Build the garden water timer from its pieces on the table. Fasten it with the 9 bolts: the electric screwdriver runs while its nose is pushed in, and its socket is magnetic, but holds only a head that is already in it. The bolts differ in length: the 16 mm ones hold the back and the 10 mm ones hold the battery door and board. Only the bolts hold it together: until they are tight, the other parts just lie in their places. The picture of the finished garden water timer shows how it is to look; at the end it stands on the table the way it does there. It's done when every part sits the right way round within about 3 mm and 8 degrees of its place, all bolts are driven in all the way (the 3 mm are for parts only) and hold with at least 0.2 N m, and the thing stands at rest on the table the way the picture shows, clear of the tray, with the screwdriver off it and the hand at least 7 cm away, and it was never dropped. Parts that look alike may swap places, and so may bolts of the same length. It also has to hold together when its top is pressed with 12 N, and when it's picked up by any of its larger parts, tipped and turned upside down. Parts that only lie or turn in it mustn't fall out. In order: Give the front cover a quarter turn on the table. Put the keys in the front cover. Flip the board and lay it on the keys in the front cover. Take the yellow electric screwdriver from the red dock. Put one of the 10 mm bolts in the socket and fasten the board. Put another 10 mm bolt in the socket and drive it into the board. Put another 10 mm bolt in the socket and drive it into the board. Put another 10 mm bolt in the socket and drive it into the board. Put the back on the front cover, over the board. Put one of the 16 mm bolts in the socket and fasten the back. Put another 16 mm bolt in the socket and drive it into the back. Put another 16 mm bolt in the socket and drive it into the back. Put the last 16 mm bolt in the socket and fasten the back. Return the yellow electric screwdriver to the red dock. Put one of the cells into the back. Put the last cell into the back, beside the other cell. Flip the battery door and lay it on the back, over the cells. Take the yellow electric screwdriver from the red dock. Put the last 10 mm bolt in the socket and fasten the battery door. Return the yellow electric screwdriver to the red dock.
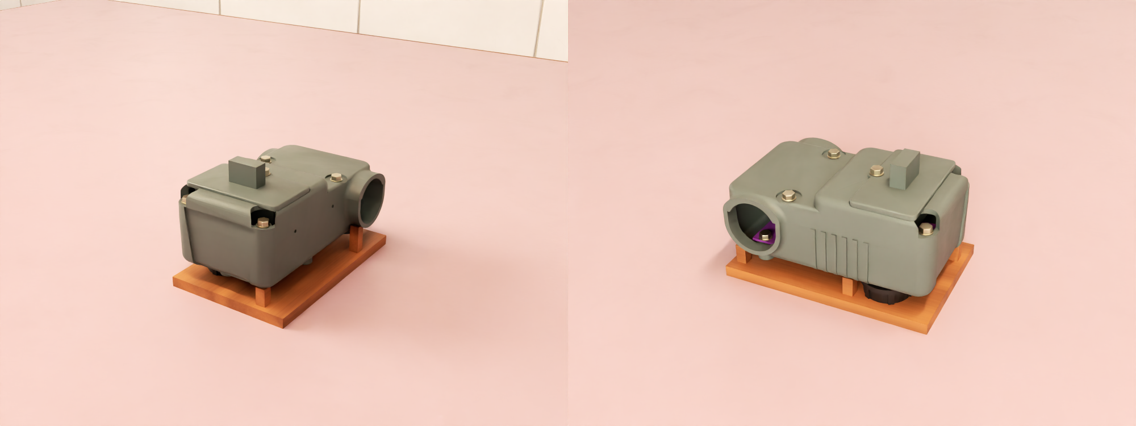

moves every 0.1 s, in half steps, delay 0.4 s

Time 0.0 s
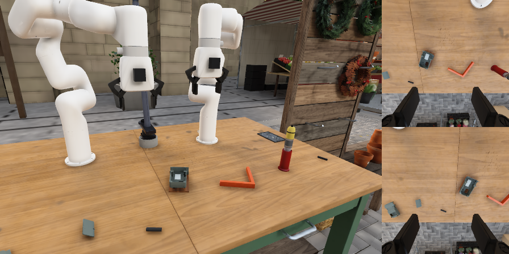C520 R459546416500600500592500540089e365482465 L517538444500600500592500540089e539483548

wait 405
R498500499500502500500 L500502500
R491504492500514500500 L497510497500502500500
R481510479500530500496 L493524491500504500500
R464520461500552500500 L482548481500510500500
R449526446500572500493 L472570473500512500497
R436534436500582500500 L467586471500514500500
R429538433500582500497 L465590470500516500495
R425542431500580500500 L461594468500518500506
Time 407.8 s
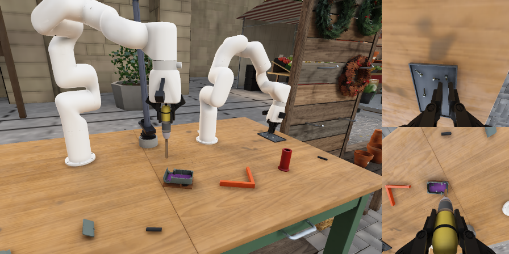C520 R481555419501600500400501507031e385481465 L633616561484598491589519542010e562490544

hold
L498502499500500500497
L498502499500500500504
hold
L502500501
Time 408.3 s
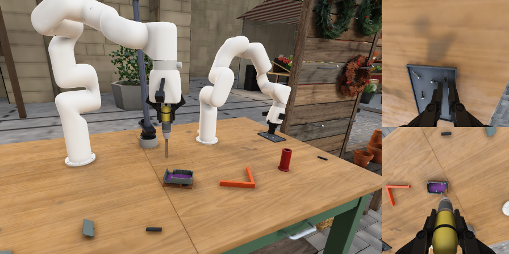C520 R481555420501600500400501507031e385481465 L634617561483598491589519542010e564491545

hold
hold
hold
hold
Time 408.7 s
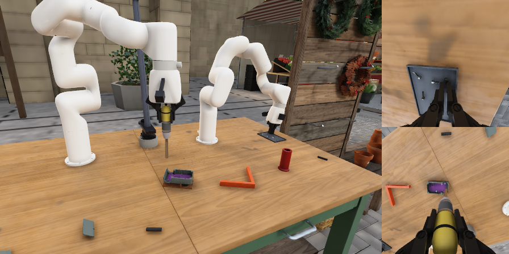C520 R481555420501600500400501507031e385481465 L633617561483598491589519542004e564491545

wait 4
L500500500501500498500
L497502501504500491500
L495502502506500485500
L497502503506500485500
L498502504505500489500
L498502504503500493500
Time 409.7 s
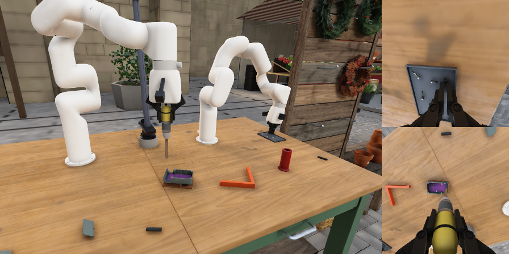C520 R481555420501600500400501507031e385481465 L633617561484598491589518542004e564491545

L498502504
L502500505
L500502504
hold
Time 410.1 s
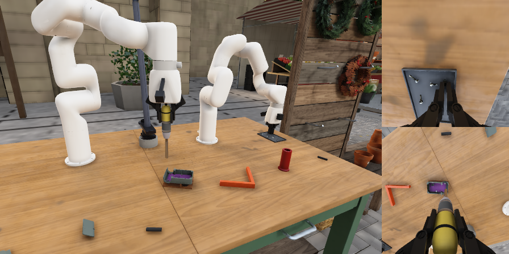C520 R481555420501600500400501507031e385481465 L633618562493600495590508542004e560489543

hold
hold
hold
hold
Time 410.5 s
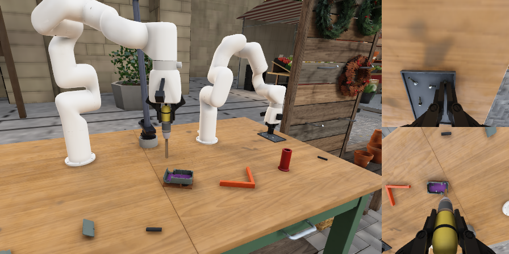C520 R481555420501600500400501507031e385481465 L633618563494600496590507542004e560489543

hold
hold
hold
hold
L500502500500500500495
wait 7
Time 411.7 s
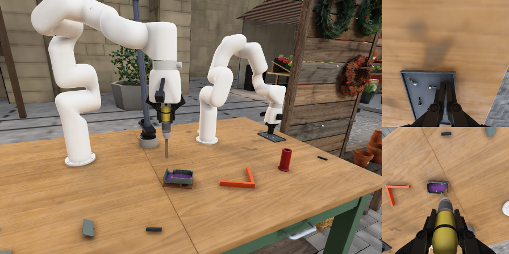C520 R481555420501600500400501507031e385481465 L633618563494600496590507542002e560489543

hold
hold
hold
hold
hold
L500500500
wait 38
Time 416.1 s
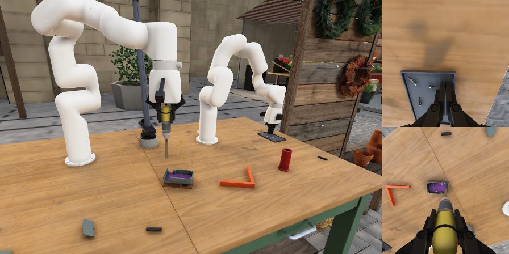C520 R481555420501600500400501507031e385481465 L633618563494600496590507542002e560489543

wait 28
R506498501 L500494500
R520498500 L499480497
R539498501500502500500 L495462491499506502500
R560498502 L488446482498516504500
R577498502500502500500 L477438466499534508500
R589500505500504500500 L464438448497556512500
R591500506500504500500 L453444432493572517500
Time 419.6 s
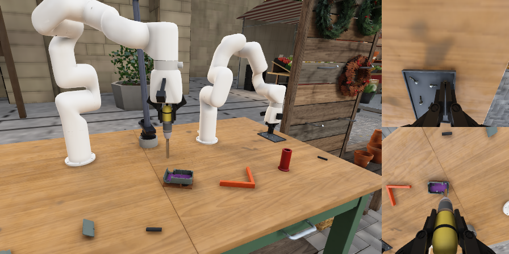C520 R483555419501600501400501507031e386481464 L633616563494600496590507542002e559488543

R589500510500504500500 L445444429490578519500
R573500507 L442444426487580521500
R550498504 L440448422482582521500
R530496502 L441452419480582522500
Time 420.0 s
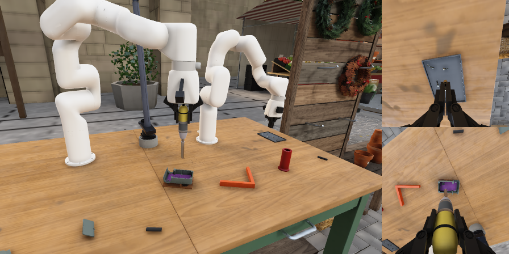C520 R498555420501600501400501509031e398484455 L628604556489599497598511519002e549484538

L442454421477580523500
L440454420473584523500
R500498500 L440458422471582522500
L438464420466580523500
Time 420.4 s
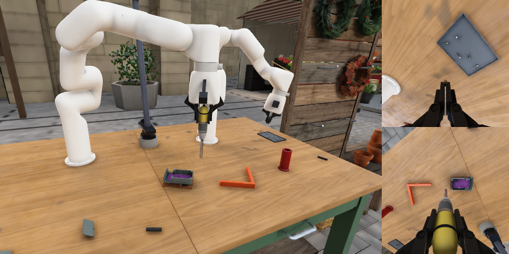C520 R514556422500600501401500511031e411491449 L616592540475597499589522460002e538481532

R500498500500502500500 L439470418464578524500
L437478419461576525500
L437482417459576526500
L443484419457572525500
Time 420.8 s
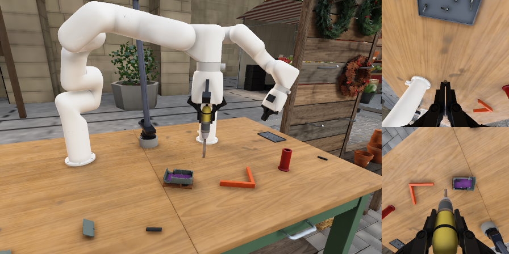C520 R515556422501600501401500511031e412492449 L604583523461592501547521414002e531481530

L445488420454570526500
L446492418450570526500
L446498418448566526500
L445500416446562525500
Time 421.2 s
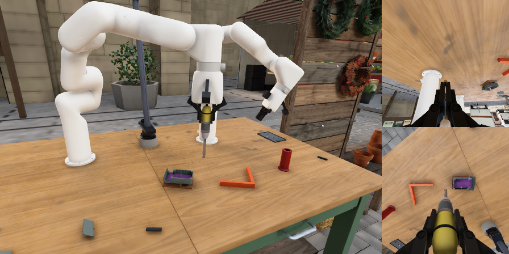C520 R515556422500600501401500512031e412492449 L591578506447585503491498400002e530481529

L439504413443562526500
L440506416441560527500
L439508418438558528500
L440510420438554528500
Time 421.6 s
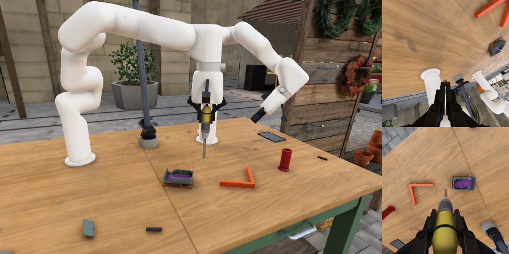C520 R515556422501600501401500512031e412492449 L580576489435576505448460424002e535481527

L440512420436550527500e554516481
L444516422434546527500
L443520419430546527500
L442524417429544529500
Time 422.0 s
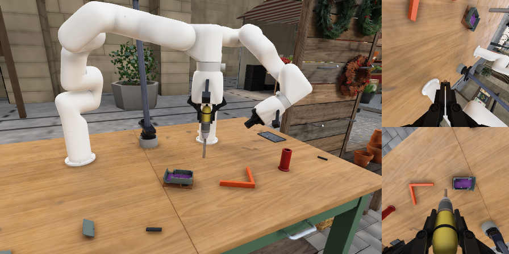C520 R515556422501600501401500512031e412492449 L567577471424564507436427478002e543483523

L441526419429540529500
L439528418427536528500
L439534418425534529500
L442542421425532529500
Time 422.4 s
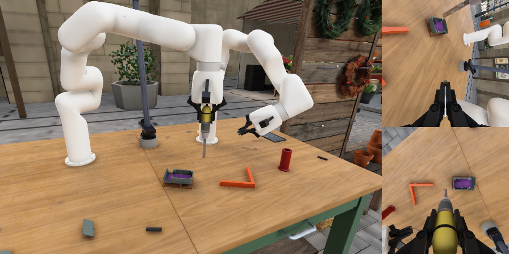C520 R515556422501600501401501512031e412492449 L554580454415552509455420538002e555487518

L442548426427526528500
L439548433435522525500
L443540454451514518500
L453528473469506511500
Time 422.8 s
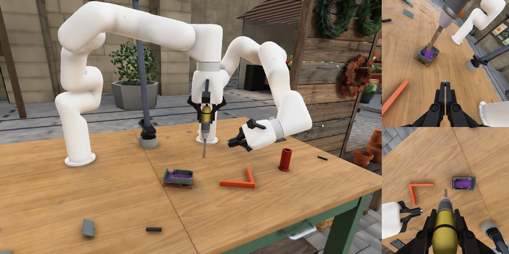C520 R515556422501600501401501512031e412492449 L541586436408538510488448584002e571498509

L453522487482504506500
L456516496490502502500
L463512500
L475510502
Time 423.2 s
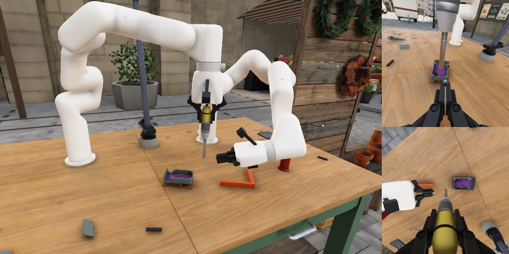C520 R515556422501600501401500512031e412492449 L528596422404525511510494599002e582516499

L486504503
hold
hold
hold
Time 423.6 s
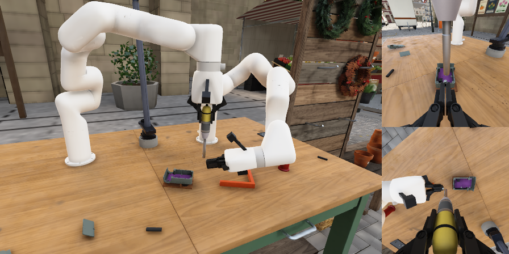C520 R515556422501600501401500512031e412492449 L520599421404524511511500599002e582517497

hold
hold
hold
hold
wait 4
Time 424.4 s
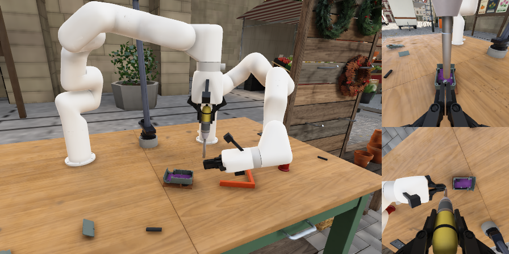C520 R515556422501600501401500512031e412492449 L519599421404524511511500599002e581517497

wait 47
R501504498
R500510496
R500512496
R499508497
R500504500
R501504498500502500500
R502500496500512500500
R502500496500526500500
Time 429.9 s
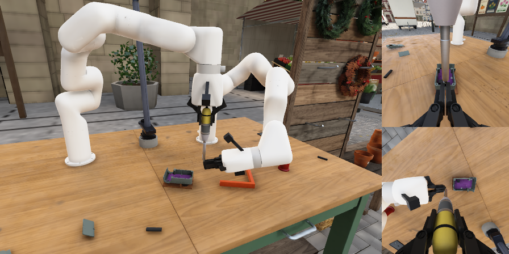C520 R515558421500600501401500512031e412492448 L519599421404524511511500599002e581517497

R499500502498532499500
R499500506498532499500
R496500505498532499500
R494500499500532500500
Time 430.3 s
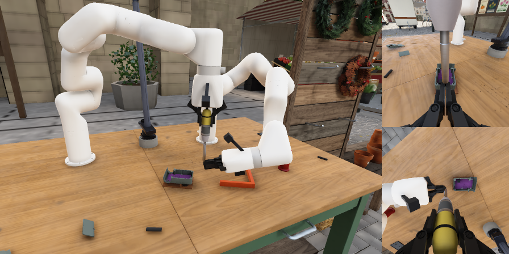C520 R516558421500600501401500515031e412492448 L519600421404524511511500599002e581517497

R497498497500534500500
R505500498501532503500
R505500504499532502500
R498498506498532499500
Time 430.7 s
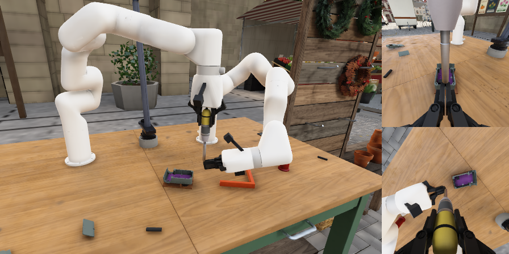C520 R515558422501600500408501538031e412491449 L519600421404524511511500599002e581517497

R496496500500532500500
R500498496502528501500
R502502496502504501500
R502500501500476500500
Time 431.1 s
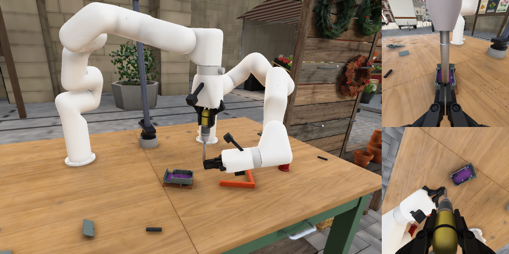C520 R516559421500600500420500560031e412492450 L519600421404525511511500599002e581517497

R502500501500462500500
R502500501500460500500
R502500501500460500500
R499500502500462500500
